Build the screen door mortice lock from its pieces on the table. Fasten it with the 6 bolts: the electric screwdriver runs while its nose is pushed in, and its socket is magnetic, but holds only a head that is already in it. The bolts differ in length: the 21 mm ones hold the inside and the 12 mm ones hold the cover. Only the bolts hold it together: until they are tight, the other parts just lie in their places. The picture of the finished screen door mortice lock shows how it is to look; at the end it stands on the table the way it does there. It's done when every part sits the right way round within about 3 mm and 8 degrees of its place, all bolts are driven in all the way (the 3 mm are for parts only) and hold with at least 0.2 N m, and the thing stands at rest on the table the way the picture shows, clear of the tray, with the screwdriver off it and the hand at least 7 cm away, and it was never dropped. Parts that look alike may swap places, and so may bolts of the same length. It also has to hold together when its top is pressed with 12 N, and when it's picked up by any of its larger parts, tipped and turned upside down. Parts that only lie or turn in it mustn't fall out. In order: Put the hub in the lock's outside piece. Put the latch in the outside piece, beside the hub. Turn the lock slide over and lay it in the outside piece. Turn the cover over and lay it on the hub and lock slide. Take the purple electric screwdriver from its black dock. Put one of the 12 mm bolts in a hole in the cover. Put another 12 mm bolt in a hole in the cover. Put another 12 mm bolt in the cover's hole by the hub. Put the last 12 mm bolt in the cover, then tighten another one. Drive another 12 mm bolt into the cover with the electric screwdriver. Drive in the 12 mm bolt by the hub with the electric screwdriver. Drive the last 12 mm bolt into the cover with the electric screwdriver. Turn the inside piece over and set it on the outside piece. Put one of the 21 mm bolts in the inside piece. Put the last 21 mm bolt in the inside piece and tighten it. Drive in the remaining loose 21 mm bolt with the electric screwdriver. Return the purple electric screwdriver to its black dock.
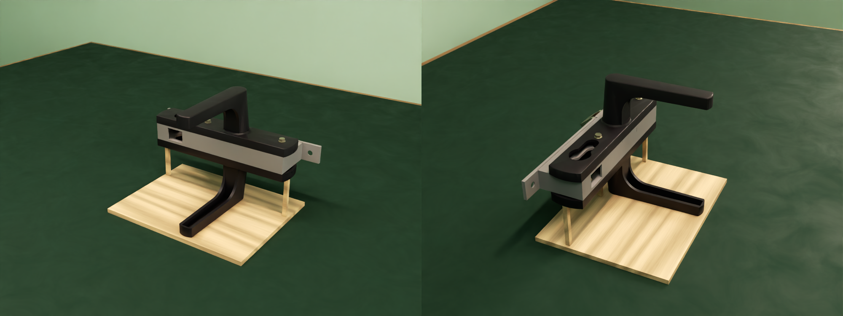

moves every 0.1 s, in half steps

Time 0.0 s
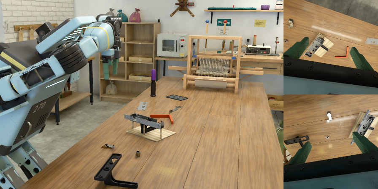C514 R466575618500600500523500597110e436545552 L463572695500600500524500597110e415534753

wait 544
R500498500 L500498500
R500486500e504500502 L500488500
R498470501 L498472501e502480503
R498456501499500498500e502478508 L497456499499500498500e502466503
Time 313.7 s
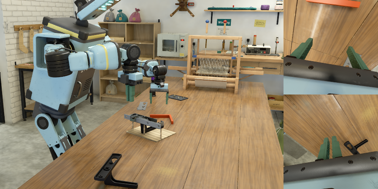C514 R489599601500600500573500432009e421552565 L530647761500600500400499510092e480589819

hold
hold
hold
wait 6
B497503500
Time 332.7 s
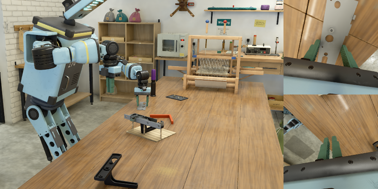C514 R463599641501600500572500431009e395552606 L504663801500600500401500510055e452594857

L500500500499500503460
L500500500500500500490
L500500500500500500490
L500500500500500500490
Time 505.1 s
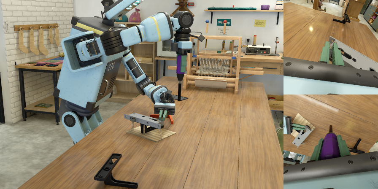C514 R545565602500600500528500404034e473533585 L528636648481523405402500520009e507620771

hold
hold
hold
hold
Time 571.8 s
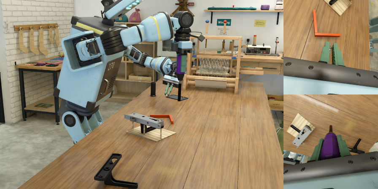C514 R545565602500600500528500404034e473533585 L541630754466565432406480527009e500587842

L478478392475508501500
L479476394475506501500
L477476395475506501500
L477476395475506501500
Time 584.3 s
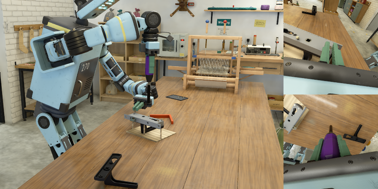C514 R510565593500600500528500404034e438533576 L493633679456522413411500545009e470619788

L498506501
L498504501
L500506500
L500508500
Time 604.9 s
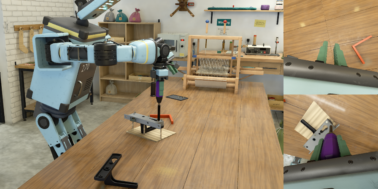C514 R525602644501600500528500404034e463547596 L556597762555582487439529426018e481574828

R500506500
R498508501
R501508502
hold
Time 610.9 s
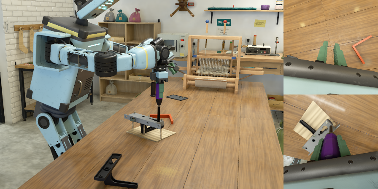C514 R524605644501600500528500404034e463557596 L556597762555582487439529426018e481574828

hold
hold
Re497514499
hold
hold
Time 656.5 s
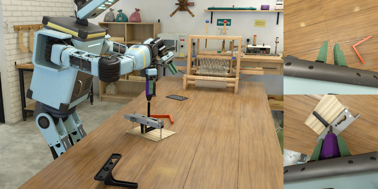C514 R512605664502600500528500404034e466564602 L556597762555582487439529426018e481574828

hold
R500504500
R498500501
R497490502
R495478503e502478496
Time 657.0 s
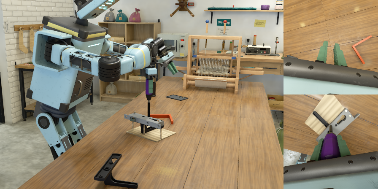C514 R512604664502600500527499404034e466563602 L556597762555582487439529426018e481574828

R485464514e505460497
R471456526
R456466540e507460508
R444480550e509462511 L500502500
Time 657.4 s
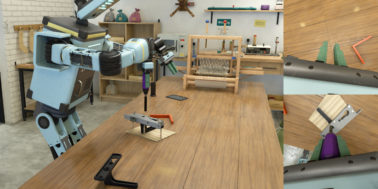C514 R506597669502600501527500404034e468556603 L556596762556582487439529426018e481574828

R442496551
R446510546
R462514534
R477514521
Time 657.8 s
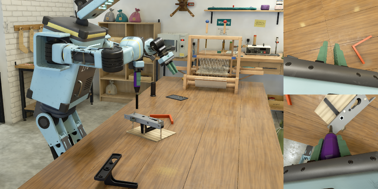C514 R496598678502600500528500404034e470554606 L556597762555582487439529426018e481574828

R487510510
R492504507
hold
hold
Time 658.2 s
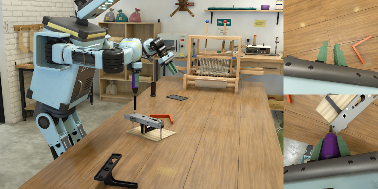C514 R494600680502600500528500404034e470555607 L556597762555582487439529426018e481574828

hold
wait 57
R500500500
R500502500
R499504498
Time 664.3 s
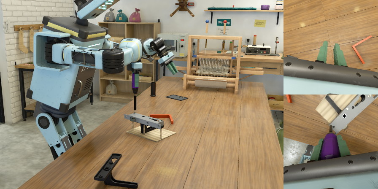C514 R494600680501600500527500404034e470556607 L556597762555582487439529426018e481574828

R499504498
R499504498
R498504501498500501500
R498504501
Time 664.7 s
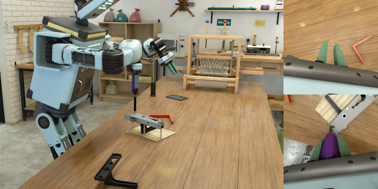C514 R493601680501600500527500404034e470556607 L556597762555582487439529426018e481574828

hold
hold
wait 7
R500500500
R500504500
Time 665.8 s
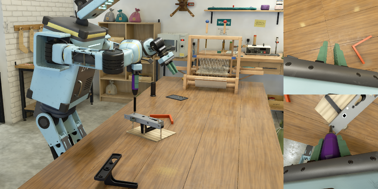C514 R493602680501600500527499404034e470556607 L556597762555582487439529426018e481574828

R500506500
R500506500
R500508500
hold
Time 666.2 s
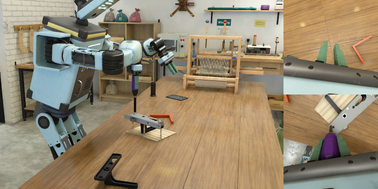C514 R494603680501600500527499404034e470557607 L556597762555582487439529426018e481574828

hold
R498506501
hold
R497506499
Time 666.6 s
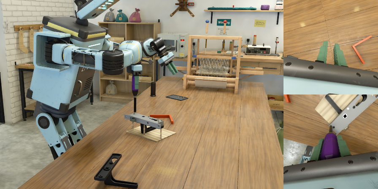C514 R493603680501600500527500404034e470557607 L556597762555582487439529426018e481574828

R498506497
hold
R500508496
hold
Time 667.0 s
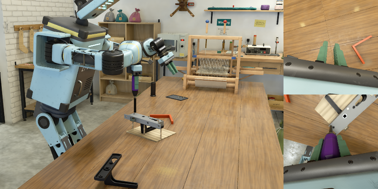C514 R493604680502600500528500404034e470557607 L556597762555582487439529426018e481574828

R502504496
R502504499
R503506501
R501506502
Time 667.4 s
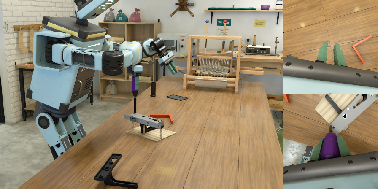C514 R494604680501600500527500404034e470558607 L556597762555582487439529426018e481574828

R499506503
R497506502
R496506500
R495506499
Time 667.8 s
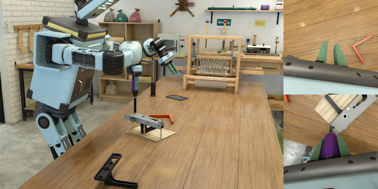C514 R493604680502600499527499404034e470558607 L556597762555582487439529426018e481574828

R496506498
R501508497
hold
hold
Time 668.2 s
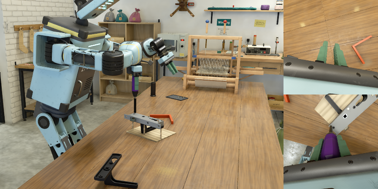C514 R494604680501600500527500404034e470558607 L556597762555582487439529426018e481574828

hold
hold
hold
R499508498
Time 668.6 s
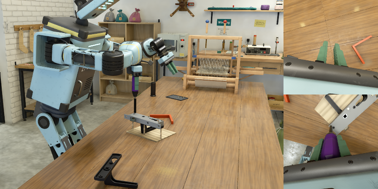C514 R494604680501600500527500404034e470558607 L556597762555582487439529426018e481574828

hold
hold
hold
R499508498
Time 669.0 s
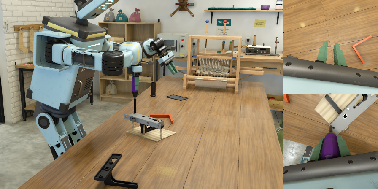C514 R494604680501600500527500404034e470558607 L556597762555582487439529426018e481574828

hold
hold
hold
hold
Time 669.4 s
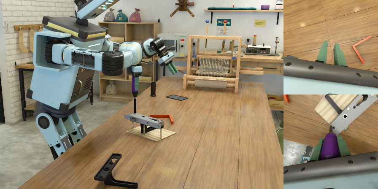C514 R494605680501600500527500404034e470558607 L556597762555582487439529426018e481574828

R499508498
hold
hold
hold
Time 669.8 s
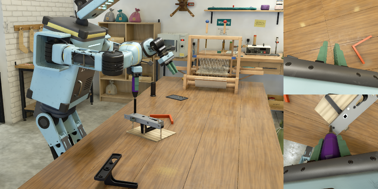C514 R494605680501600500527500404034e470558607 L556597762555582487439529426018e481574828

hold
hold
hold
hold
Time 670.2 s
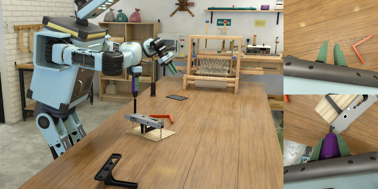C514 R494605680502600500529500404034e470558607 L556597762555582487439529426018e481574828

Re496554509
hold
R499508498
hold
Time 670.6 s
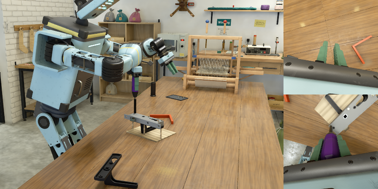C514 R494605680502600500529500404034e469565608 L556597762555582487439529426018e481574828

hold
hold
hold
hold
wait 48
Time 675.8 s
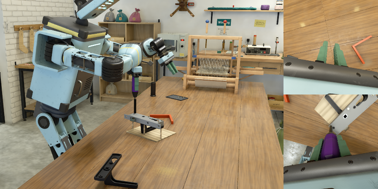C514 R494605680502600500527500404034e469565608 L556597762555582487439529426018e481574828

hold
hold
hold
hold
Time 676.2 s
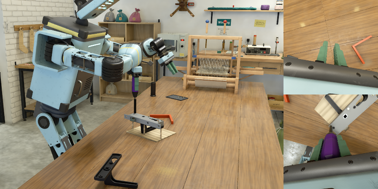C514 R494605680502600500527500404034e469565608 L556597762555582487439529426018e481574828

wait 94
L501500495500500500538
R500502500e501488497 L503500482499498503500
R499496498e502478496 L505500465497494507500
R500486496e501472495 L510498447495492508500
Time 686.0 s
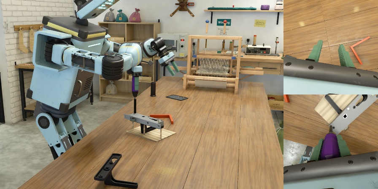C514 R494604680501600500527500404034e470562607 L557596758554583487440527425050e484575824

R502476487 L514500429496488509500
R504462472e492462479 L515500412496486512500
R507460454e483448464 L513506401494486513500
R510458436 L513510401494484513500
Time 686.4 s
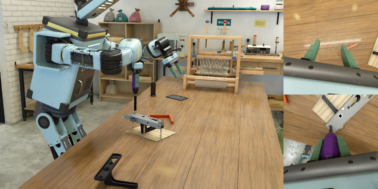C514 R494598674501600500527499404034e468555603 L560597740548587488446519418056e495579807

R516458421e463468443 L514514403497484514500
R518460410 L515518405497484514500
R520460404 L515518405496484512500
R519460403 L515520405496484512500
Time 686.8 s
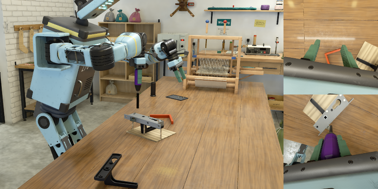C514 R498590655501600500527500404034e459549590 L563600719540591491455511412056e504579785

R519462403 L513524404496484512500
R519462403e451464457 L514530406496484512500
R519462403 L516534406496484512500
R519462403500500500500 L516534406497484511500
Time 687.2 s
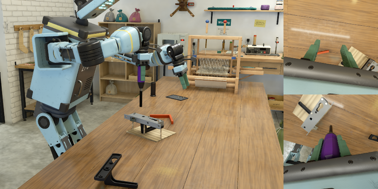C514 R502581634501600500528500404034e449544581 L566606698532595492465504406056e506577763

R519466403e464484475 L513536413498486508500
R519462403e466472478 L513532425498488508500
R517460404e469466483 L510528443497490507500
R518462405498500501500 L506520464498492504500
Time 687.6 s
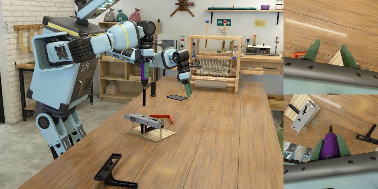C514 R506574613500600500528500404034e441539576 L568614682525597494474501403056e504572742

R519460407 L507508480498496501500
R516468421e489478497 L504508491
R513474439500500500500e490472499 L502504496
R509482460 Le498500497
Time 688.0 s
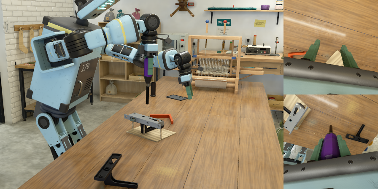C514 R510567596500600500528500404034e438534575 L569615679525597494476500403056e503570738

R505488476 L498500501500498500500
R503490489
R500502496
hold
